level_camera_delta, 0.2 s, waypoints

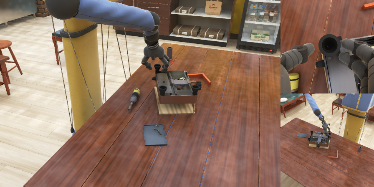R 97 616 1419, 16 87 46, 98 -8 -19, 52, tips 0 -38 176, 15 38 178, -15 36 178. Base. Camera 757, 0 48 87, 100 -1 0

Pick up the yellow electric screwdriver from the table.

R500500500500500500501t500500500i500499500m500500500 B500500500
